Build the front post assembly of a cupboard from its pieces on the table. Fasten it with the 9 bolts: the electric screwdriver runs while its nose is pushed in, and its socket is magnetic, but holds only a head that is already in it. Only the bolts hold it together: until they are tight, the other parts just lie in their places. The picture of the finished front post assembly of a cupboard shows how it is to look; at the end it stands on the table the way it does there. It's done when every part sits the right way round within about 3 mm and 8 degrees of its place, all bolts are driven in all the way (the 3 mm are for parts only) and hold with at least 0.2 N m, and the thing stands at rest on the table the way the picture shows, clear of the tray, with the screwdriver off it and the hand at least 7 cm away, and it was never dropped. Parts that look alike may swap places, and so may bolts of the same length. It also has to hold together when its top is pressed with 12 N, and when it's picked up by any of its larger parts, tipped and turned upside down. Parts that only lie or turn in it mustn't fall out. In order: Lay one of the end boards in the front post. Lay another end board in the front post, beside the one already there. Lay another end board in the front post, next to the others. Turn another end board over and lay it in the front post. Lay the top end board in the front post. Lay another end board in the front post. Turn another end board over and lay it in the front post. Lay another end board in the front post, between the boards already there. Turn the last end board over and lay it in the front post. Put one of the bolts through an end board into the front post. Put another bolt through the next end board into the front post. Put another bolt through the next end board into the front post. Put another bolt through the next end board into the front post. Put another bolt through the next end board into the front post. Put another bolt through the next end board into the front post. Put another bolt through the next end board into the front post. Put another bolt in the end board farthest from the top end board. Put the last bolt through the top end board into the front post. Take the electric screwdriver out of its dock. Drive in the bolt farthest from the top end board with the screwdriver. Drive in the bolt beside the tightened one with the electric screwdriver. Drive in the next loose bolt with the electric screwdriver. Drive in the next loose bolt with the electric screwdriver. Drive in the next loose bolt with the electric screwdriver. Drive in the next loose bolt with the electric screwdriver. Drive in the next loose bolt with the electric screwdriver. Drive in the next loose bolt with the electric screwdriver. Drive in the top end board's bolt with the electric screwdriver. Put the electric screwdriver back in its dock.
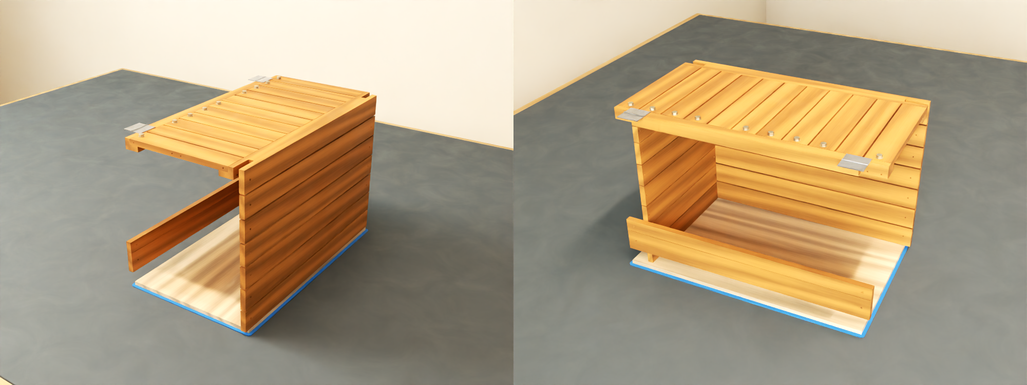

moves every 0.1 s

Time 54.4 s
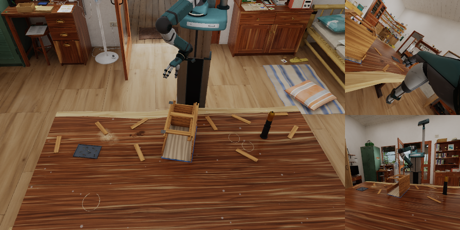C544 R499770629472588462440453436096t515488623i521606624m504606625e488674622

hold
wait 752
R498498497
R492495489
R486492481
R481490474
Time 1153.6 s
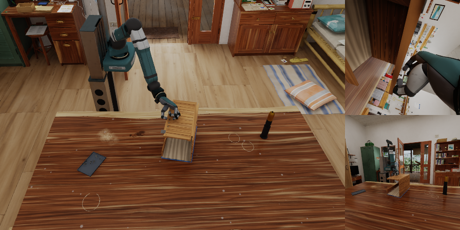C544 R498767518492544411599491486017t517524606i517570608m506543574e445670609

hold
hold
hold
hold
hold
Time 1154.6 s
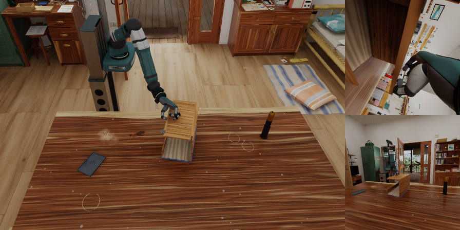C544 R498767518492544411599491486017t517524606i517570608m506543574e445670609

hold
hold
hold
hold
hold
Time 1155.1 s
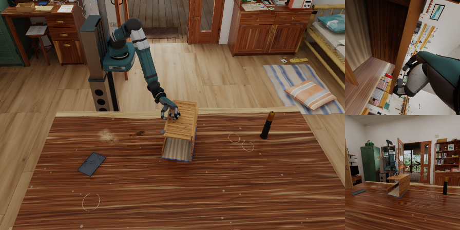C544 R498767518492544411599491486017t517524606i517570608m506543574e445670609

hold
hold
hold
hold
hold
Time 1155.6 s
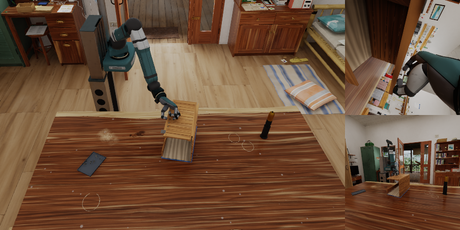C544 R498767518492544411599491486017t517524606i517570608m506543574e445670609

hold
hold
hold
hold
hold
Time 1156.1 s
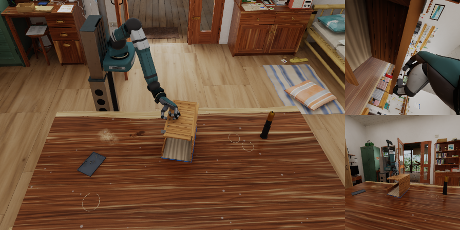C544 R498767518492544411599491486017t517524606i517570608m506543574e445670609

hold
hold
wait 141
R500498500
R500492499
R499486497501501500500
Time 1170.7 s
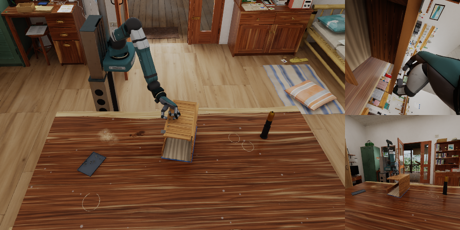C544 R498766518492544411599491486017t517524606i517570608m506543574e445670609

R495484495502502499500
R490486491503503498500t500501500i500499499
R483491484505506497500t500503499i500496498m500500499
R476495478508508495500t500504499i500495498m500500497
R470498475509510494500t500505499i501495499
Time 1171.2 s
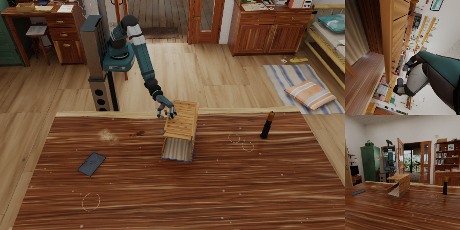C544 R490760512487552416596487477013t517527606i517566606m506543572e440666610

R466499474510512493500t500503500i500498500m500500497
R463499474511512493500t500504499i500497499m500500497
R461498474510513493500t500502500i500498500m500500497
R459498475509513493500t501503499i501497499m500500497
R458499477509513493500t501502500i500498500m500500497
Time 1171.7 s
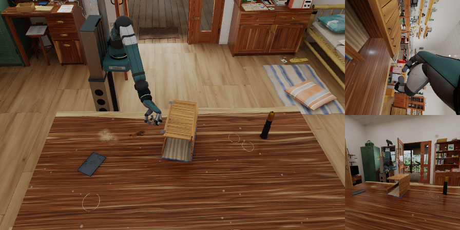C544 R470760499477568431586481453006t517532605i518562606m506543568e432666606

R457499478509514492500t500503499i500497500m500500497
R457499479509514492500t500501500m500500497
R456499479508514492500t500503500i500497500m500501498
R456499480508514492500t500502500m500501498
R455497482508514492500t500503500i500497500m500501499
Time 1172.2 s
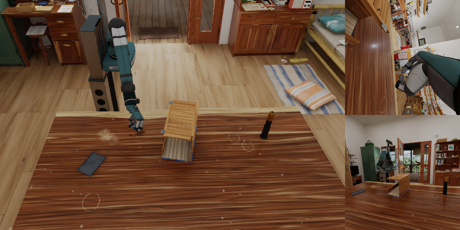C544 R447761489474582449568478430000t518536605i519558606m506544563e423668601

R455496483507514492500i500498500m500501499
R455499485506514492500t500503499i500497499
R455503486507514492500t500502500i500499500
R455505487507514492500t500503500i500497500
R455507488506514492500t500501500i500499500
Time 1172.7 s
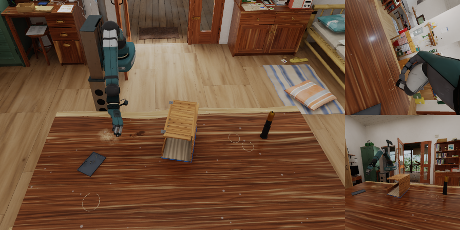C544 R424761482476592467543480412000t518539605i519555606m506545563e414671597

R455515489505514492500t500503499i500497499
R457522490505514492500t500503499i500497499
R460529492505513493500
R463534495504512494500i500497500
R466537496503511494500t500503499
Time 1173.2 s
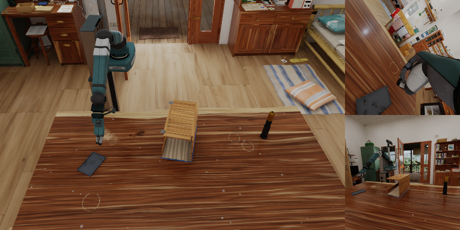C544 R403774479483597481517484403000t518541604i519553606m506545562e405681591

R468538496503510495500
R468538495503510495500t501504499i501497499
R468538496503510495500
R468538497502510495500
R469537499502510495500t500504498i500496498
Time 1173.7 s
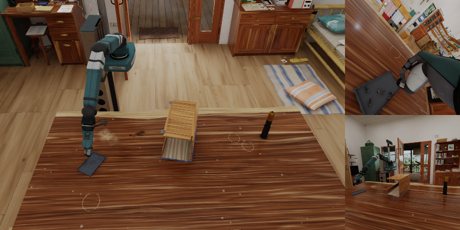C544 R386795477491599490497489401000t518541605i520552607m506545562e397697584

R468537501502511495500
R469536503502510495500
R475531502502508496500
R482524501501506497500
R489516501500504498500
